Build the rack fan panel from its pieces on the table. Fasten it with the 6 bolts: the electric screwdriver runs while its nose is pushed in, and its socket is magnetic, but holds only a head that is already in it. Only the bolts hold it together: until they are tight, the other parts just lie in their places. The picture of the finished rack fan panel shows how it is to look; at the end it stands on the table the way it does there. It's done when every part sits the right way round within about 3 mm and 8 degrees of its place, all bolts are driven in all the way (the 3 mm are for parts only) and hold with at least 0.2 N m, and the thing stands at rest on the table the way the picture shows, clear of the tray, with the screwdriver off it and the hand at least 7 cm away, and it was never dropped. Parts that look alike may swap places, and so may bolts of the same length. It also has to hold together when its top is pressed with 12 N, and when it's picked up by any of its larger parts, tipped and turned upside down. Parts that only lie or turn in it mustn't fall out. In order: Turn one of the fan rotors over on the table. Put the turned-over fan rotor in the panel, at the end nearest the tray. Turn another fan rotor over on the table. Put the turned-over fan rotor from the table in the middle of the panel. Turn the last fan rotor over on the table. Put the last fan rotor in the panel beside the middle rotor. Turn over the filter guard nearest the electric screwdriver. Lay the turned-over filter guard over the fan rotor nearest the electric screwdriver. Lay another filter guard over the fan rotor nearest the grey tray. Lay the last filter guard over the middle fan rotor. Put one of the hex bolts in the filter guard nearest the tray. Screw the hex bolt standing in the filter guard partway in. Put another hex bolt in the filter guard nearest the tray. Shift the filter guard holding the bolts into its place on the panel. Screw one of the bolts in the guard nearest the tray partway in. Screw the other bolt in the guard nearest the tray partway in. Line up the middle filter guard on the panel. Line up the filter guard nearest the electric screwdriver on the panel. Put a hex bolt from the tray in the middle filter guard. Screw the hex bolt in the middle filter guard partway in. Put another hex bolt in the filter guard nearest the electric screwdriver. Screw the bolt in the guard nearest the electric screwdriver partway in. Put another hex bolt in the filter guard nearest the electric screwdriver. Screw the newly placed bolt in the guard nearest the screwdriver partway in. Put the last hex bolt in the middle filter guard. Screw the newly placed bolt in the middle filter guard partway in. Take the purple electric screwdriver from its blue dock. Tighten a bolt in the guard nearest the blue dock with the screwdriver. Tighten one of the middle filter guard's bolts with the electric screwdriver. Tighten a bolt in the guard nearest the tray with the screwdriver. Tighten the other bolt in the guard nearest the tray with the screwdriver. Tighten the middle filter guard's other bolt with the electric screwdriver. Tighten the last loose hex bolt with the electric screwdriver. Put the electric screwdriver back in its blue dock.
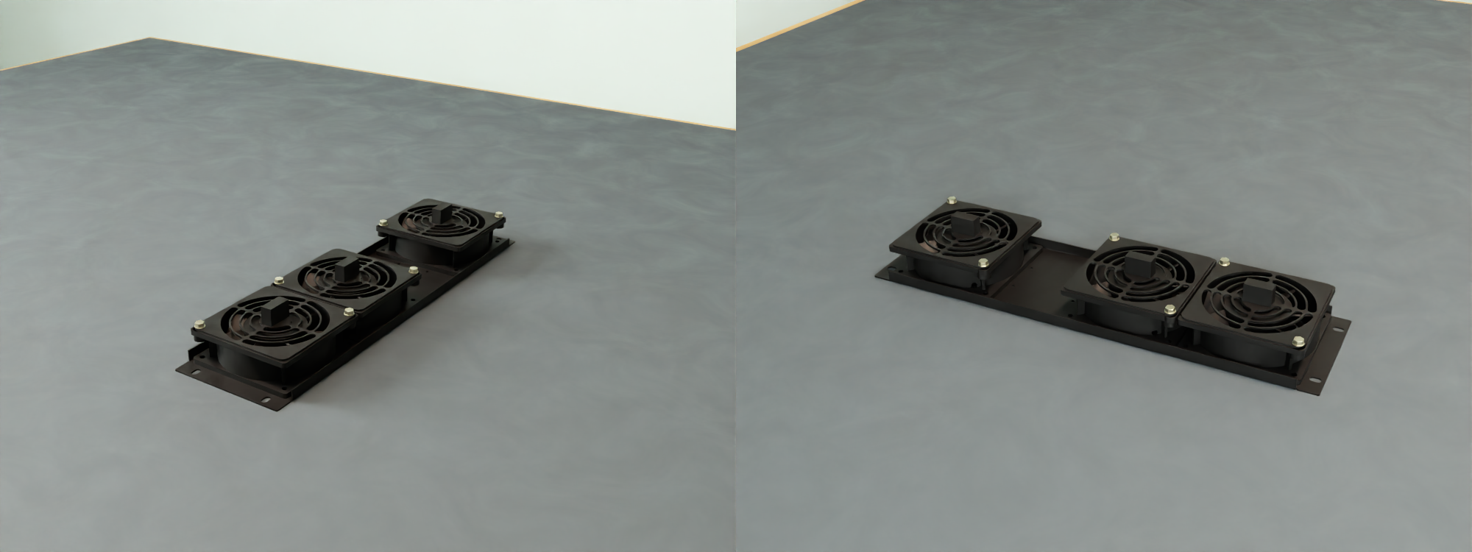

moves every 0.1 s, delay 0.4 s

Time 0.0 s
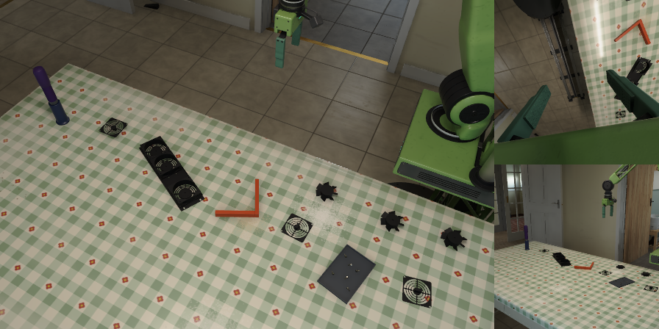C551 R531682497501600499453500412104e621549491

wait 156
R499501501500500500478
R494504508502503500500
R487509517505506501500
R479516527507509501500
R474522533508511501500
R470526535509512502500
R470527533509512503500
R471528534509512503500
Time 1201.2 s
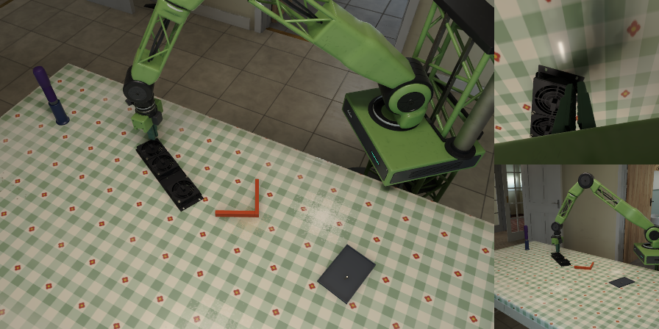C551 R420768493500600500536500593006e486611496

R501502503500539500500
R501502503500542500500
R501502502501542500500
R501502502501542500500
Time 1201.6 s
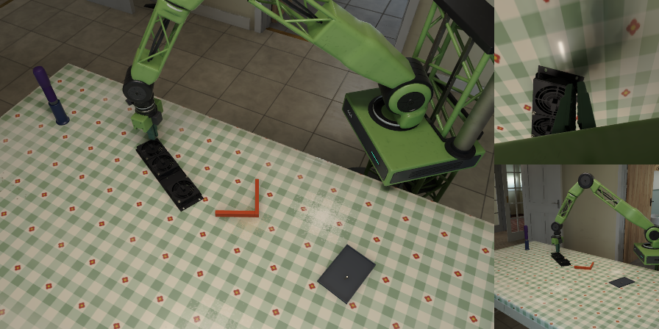C551 R420768494501600500548500588006e486611496

R501502501500542500500
R502503501500543500500
R502503501501543500500
R502502500501542500500
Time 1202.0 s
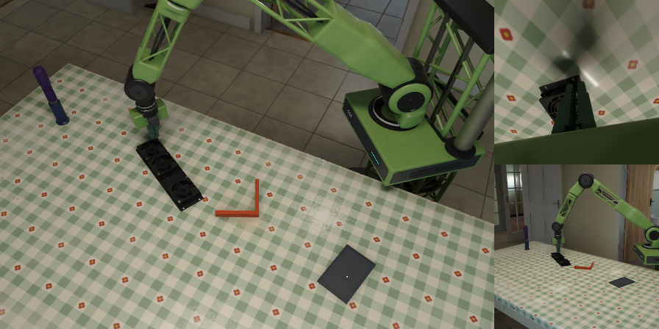C551 R421768495501600500589499545006e486611497

R502502500500542500500
R501502499500538500500
R501502500501531500500
R500502500501519500500
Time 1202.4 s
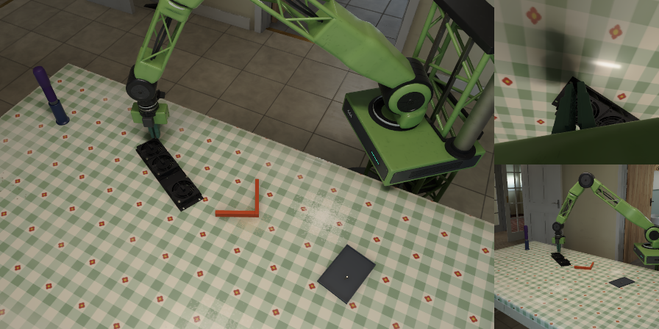C551 R422768496501600500599499484006e486610497

R499502500500508500500
R499502500
hold
hold
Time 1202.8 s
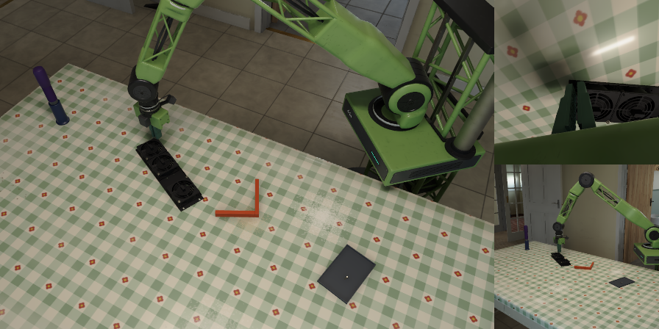C551 R424768496501600500581499442006e487609496

hold
hold
hold
hold
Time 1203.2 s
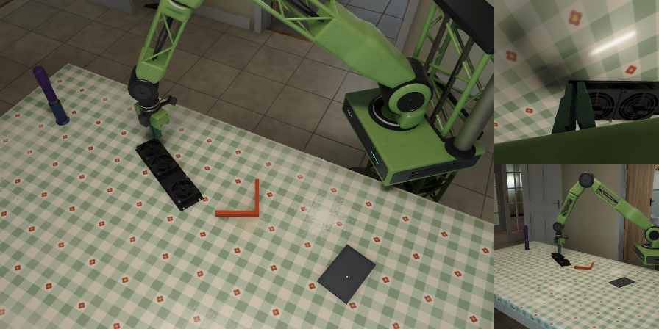C551 R424768496501600499577499436006e487609497

hold
hold
R499502501501501500500
R500502500501510499500
R500503499500520499500
